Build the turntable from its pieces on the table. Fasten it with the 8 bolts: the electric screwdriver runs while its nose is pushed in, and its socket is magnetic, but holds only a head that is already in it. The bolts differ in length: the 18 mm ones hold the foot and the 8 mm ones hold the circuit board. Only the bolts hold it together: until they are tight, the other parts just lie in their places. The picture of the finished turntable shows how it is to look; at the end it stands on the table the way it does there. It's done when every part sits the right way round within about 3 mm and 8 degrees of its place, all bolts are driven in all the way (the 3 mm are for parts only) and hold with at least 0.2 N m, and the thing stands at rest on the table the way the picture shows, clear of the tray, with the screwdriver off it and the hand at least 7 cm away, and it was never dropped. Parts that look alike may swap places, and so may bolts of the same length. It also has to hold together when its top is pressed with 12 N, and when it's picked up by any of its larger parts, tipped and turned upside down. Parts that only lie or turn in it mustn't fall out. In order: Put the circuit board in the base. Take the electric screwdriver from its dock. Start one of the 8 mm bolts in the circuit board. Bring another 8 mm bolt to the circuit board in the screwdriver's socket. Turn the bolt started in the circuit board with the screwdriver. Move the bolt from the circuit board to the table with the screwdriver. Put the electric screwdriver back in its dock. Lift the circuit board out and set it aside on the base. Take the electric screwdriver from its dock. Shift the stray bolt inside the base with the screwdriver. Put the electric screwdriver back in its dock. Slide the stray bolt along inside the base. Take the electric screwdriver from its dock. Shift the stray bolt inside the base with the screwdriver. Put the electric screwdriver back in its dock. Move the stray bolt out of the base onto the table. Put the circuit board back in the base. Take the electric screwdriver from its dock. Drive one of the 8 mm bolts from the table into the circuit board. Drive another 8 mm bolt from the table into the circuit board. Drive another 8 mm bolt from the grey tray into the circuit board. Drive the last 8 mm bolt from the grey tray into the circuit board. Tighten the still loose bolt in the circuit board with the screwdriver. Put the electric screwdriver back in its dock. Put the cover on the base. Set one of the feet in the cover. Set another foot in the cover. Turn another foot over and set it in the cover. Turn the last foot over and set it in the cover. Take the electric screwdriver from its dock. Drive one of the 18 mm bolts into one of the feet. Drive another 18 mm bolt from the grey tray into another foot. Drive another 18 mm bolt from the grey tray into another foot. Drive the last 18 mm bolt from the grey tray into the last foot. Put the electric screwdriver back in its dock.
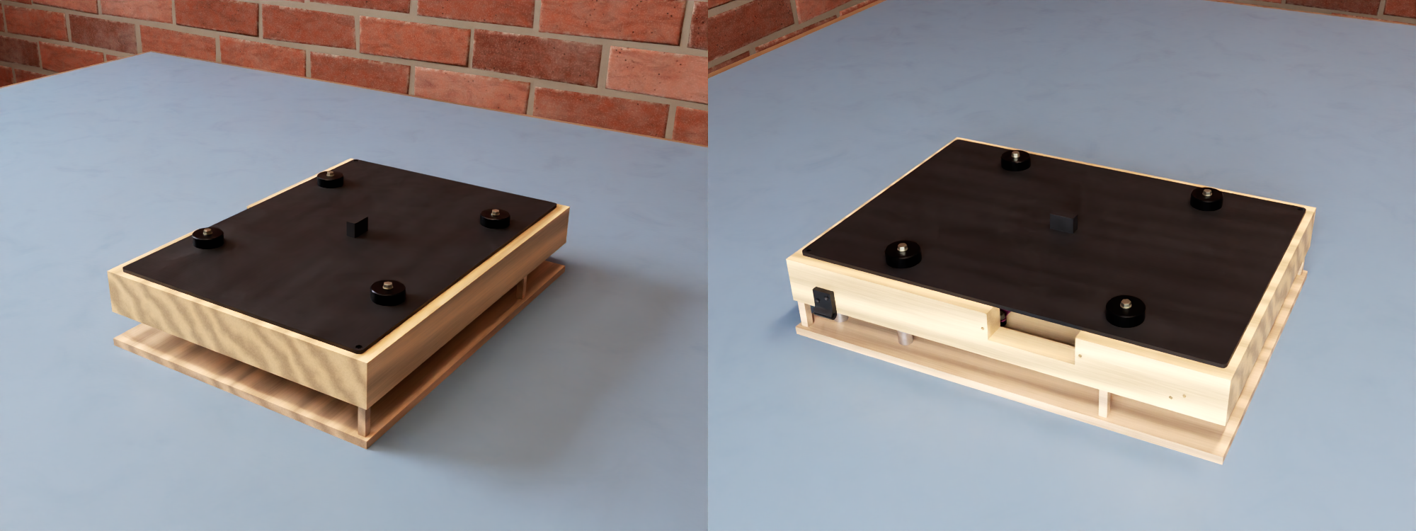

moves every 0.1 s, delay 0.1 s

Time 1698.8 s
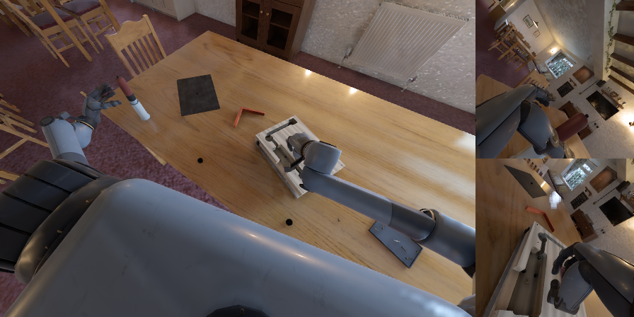C562 R556640330519598509482494598001t517534607i525559609m506544575r487540567e617578241 L367617387576498564564501424096t517513622i529394624m506393625r482393621e404603272 E521562

Re508470518
Re505471517
Re503470517
Re501471517
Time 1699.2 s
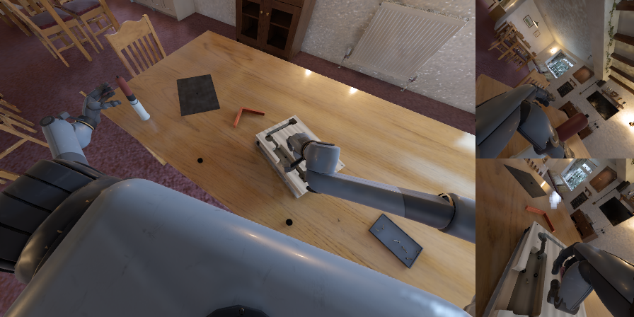C562 R556640330519598509482494598001t517534607i525559609m506544575r487540567e619568247 L367617387576498564564501424096t517513622i529394624m506393625r482393621e404603272 E521562

Re500472517
Re498472517
R500497500e498479511
R501493500
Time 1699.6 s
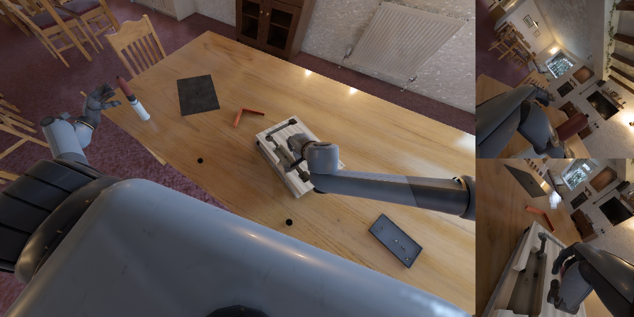C562 R556640330519598509482494598001t517534607i525559609m506544575r487540567e619554255 L368618387576498564564501424096t517513622i529394624m506393625r482393621e404603272 E521562

R502488498
R503483496
R508484492
R516487489
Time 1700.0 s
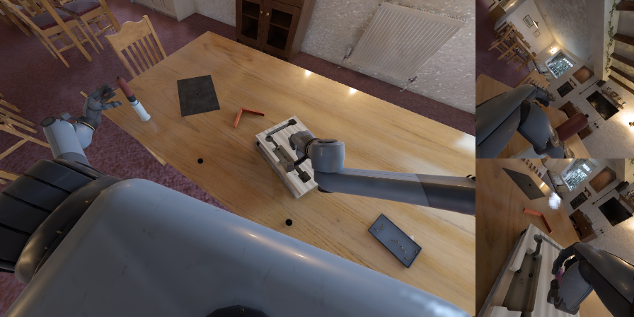C562 R558634328519598509482494598001t517534607i525559609m506544575r487540567e621550251 L368618387576498564564501424096t517513622i529394624m506393625r482393621e404603273 E521562

R524492485
R529498482
R533500479e509486465
R535500477 Le499503498
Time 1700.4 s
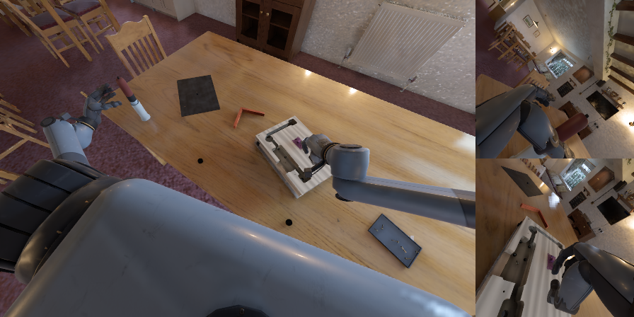C562 R570633320519598509482494598001t517534607i525559609m506544575r487540567e626546238 L367619387577498564564501423096t517513622i529394624m506393625r482393621e404603273 E521562

R534499472e505484457
R531499466
R523497461
R516500456
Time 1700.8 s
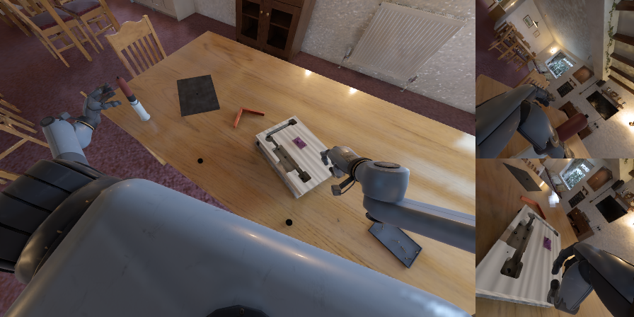C562 R584631306519598509482494598001t517534607i525559609m506544575r487540567e627537217 L367618387576498564564501424096t517513622i529394624m506393625r482393621e404602272 E521562

R507500465
R500500479
R497500487
R497500488e497492495
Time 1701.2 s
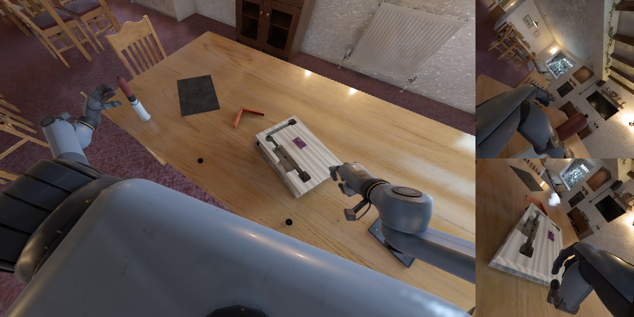C562 R585631294519598510482494598001t517534607i525559609m506544575r487540567e625534207 L367618387576498564564501424096t517513622i529394624m506393625r482393621e404603272 E521562

R497500488e497489499
R497499488e497488501
R498500491
hold
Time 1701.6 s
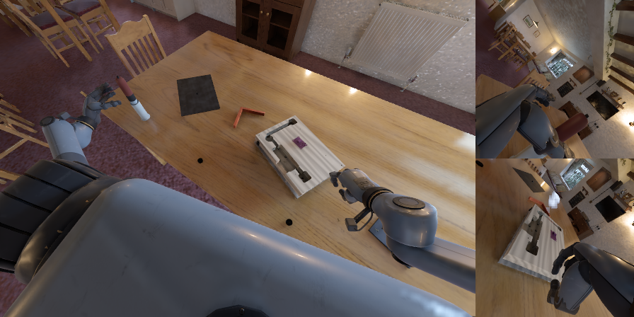C562 R584630290519598510482494598001t517534607i525559609m506544575r487540567e624529207 L367618387576498564564501424096t517513622i529394624m506393625r482393621e404603272 E521562

hold
hold
hold
hold
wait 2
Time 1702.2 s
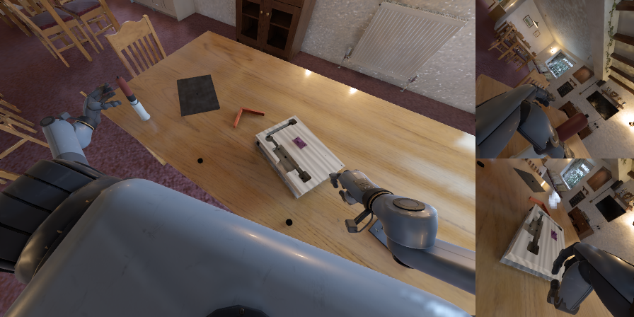C562 R584631289519598509482494598001t517534607i525559609m506544575r487540567e624529206 L367618387576498564564501424096t517513622i529394624m506393625r482393621e404603272 E521562

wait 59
L501500501
L504500503500501500500
L509501506499503501500
L514501510499504501500
L519501514499505501500
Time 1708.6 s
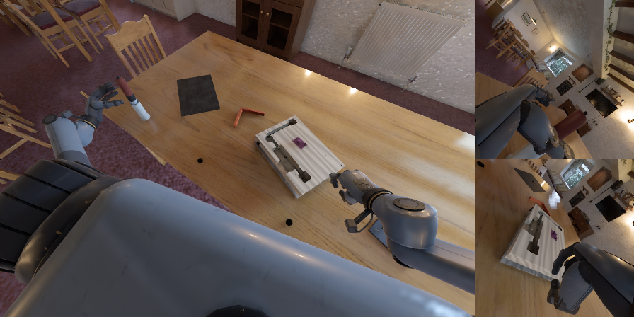C562 R584631289519598509482494598001t517534607i525559609m506544575r487540567e624529206 L371618390579499562562501421096t517513622i529394624m506393625r482393621e405602274 E521562

L523500517498507502500
L524499517498507502500
L523499517498506502500
R500500499 L522501515498505502500
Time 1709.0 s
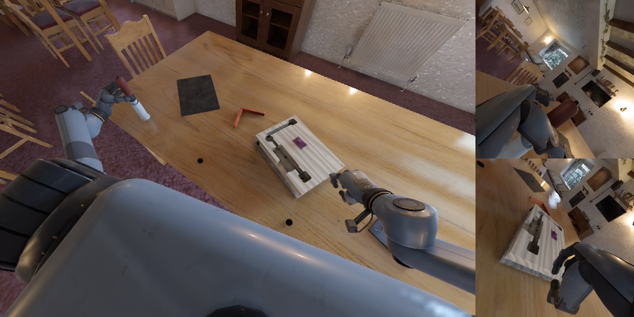C562 R584631289519598509482494598001t517534607i525559609m506544575r487540567e624529206 L382618397585503553553500415096t517513622i529394624m506393625r482393621e405601280 E521562

L520501513499504501500
L516501510500503501500
L513500508
L509499506
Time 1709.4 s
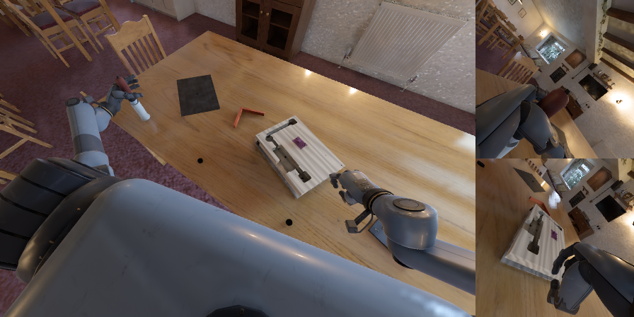C562 R584631289519598509482494598001t517534607i525559609m506544575r487540567e623529206 L389619402587505549549500413096t517513622i529394624m506393625r482393621e407601284 E521562

L506499503
L503500501
L501500500
hold
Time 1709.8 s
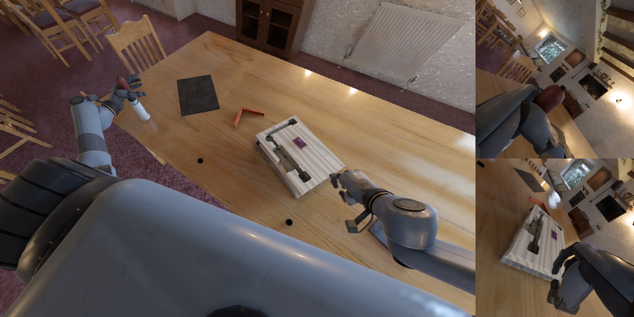C562 R584631289519598509482494598001t517534607i525559609m506544575r487540567e623529206 L391618402587505549549500413096t517513622i529394624m506393625r482393621e408601284 E521562

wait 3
Lt502496502i499511503m500503500
Lt508481504i496543498m500523498r501515502
Lt514446497i495564473m500559476r504550491
Lt514436487i497550443m500559453r505567462
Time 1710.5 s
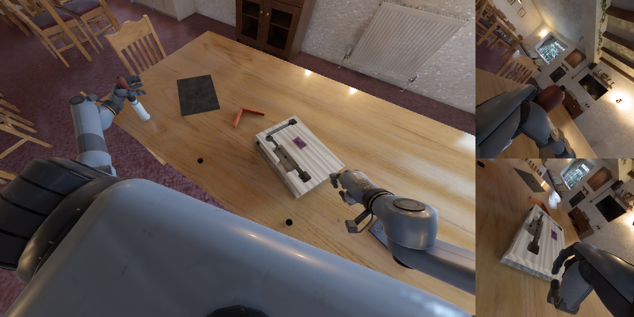C562 R584631289519598509482494598001t517534607i525559609m506544575r487540567e623529206 L391618402587505549549500413045t525492627i525439620m506422621r484414623e408601283 E521562

Lt511448479i500520448m500538446r503550440
Lt505476483i501500471m500511464r501521452
Lt503489491i501496489m500502487
Lt502493494i501497491m500500491r500499489
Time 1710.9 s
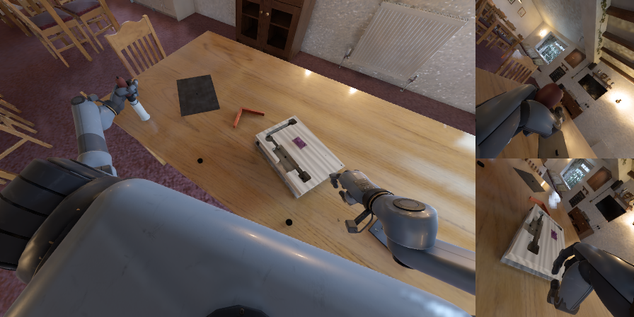C562 R584631289519598509482494598001t517534607i525559609m506544575r487540567e623529206 L391618403587504549550500413000t536444609i524462575m506461575r488466572e408601283 E521562

L498500499t502491493i501497489m500499490r500498488
R499499500 L497500499t502493495i501496489m500499489r499497487
Lt500493494i501496488m500498488r499496487
L497498498t499492494i501495487m500498488r499495486
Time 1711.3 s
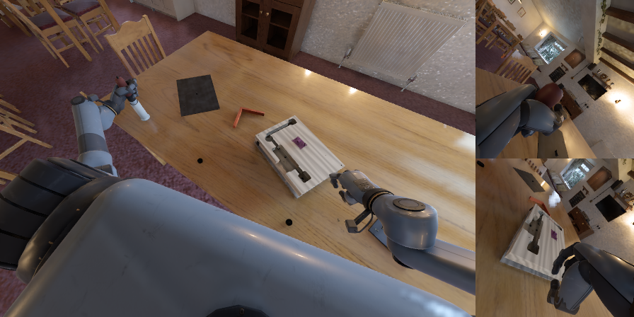C562 R584631289519598509482494598001t517534607i525559609m506544575r487540567e623529206 L392618403587504549549500413000t538441605i524462574m506462574r488467570e408601284 E521562

L497496498t499491493i501494487m500497487r499494486
L496491499t499491494i501493486m500496486r499493485
L496485499t499491494m500496486r499492485
L498477500t499493496m500495485
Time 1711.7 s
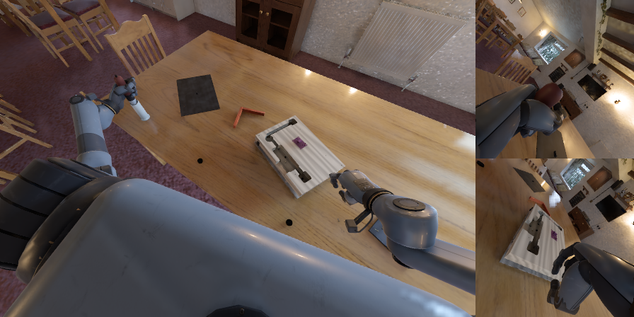C562 R584630289519598509482494598001t517534607i525559609m506544575r487540567e624529206 L391615403587503549549500413000t538439603i524462573m506463573r488468568e407601283 E521562

L500472500t499496499i501493486m500494485r499492485
L499466500t499498500m500494484e486494488
Re500498502 L499462499i501493485r499492485
L500461499m500494484r499491485
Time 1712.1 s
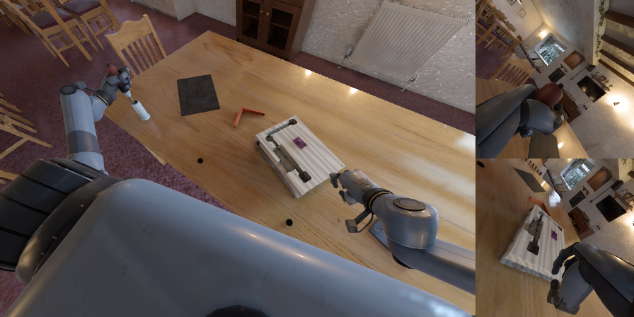C562 R584630289519598509482494598001t517534607i525559609m506544575r487540567e623529206 L392601403587503550550500413000t538441605i524463572m506464572r488468567e403599278 E521562

L501464499t499497499i501493485r499491485
L507470496499503502500
L516478491499506501500
L526486485500510501500
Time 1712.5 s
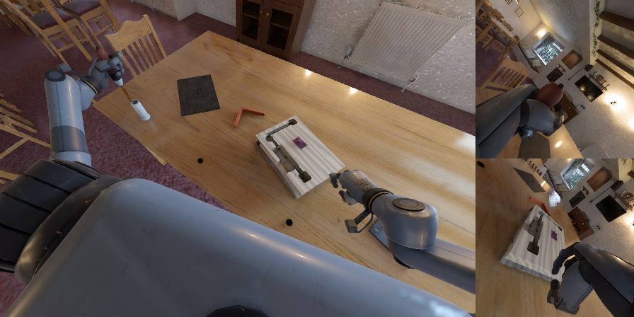C562 R584630289519598509482494598001t517534607i525559609m506544575r487540567e624529207 L395589401589504546546500411000t538442605i524464571m506464571r488469566e399597275 E521562

L534494480500513500500
L539498478500515500500i501492485m500493484
L542499477501516500500
L540500476501516500500e501504491
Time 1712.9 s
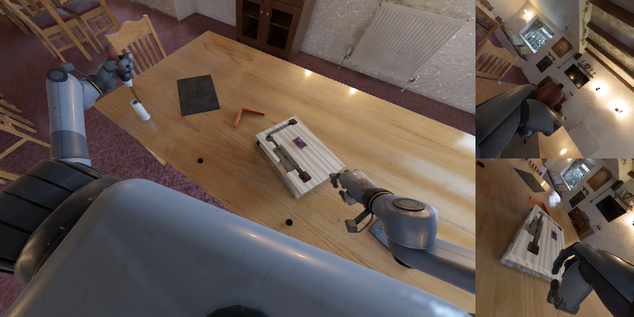C562 R584630289519598509482494598001t517534607i525559609m506544575r487540567e624528207 L412588392596503526526500404000t539443606i524464571m506465571r488469565e400600271 E521562

L538501474500516500500
L539501474500516500500m500493485
L541501474501516500500
L542502476501515500500
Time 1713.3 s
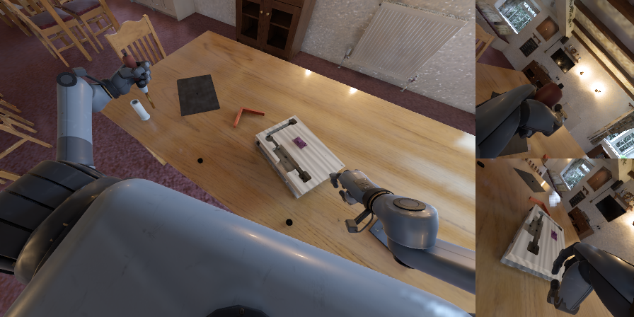C562 R584630289519598509482494598001t517534607i525559609m506544575r487540567e624528206 L430588380600502503503500400000t539443606i524464571m506465571r488469565e402601267 E521562

L542503477500516500500r499490487
L541502478500516500500
L539501478501516500500e501501502
L539501478501516500500
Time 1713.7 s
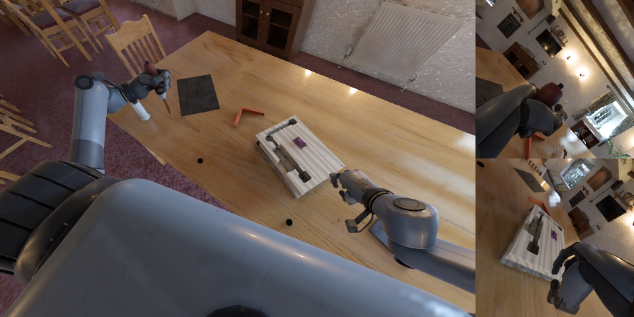C562 R584630289519598509482494598001t517534607i525559609m506544575r487540567e623528206 L448589369598501480480501402000t539443606i524464571m506465571r488469565e403603266 E521562

L540501479500515500500
L541502478500515500500
L542503476501516500500r499490488
L541502475501515501500
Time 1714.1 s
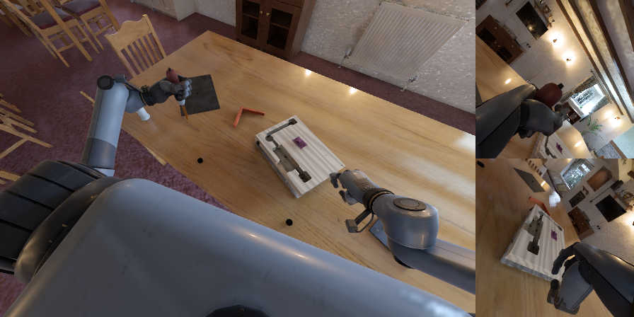C562 R584630289519598509482494598001t517534607i525559609m506544575r487540567e623528206 L466590358591500458458502409000t539443606i524464571m506465571r488469565e406605268 E521562

L539501475500515501500
R500500499 L539500475500515500500
L540500476500515500500
L542501476500515500500
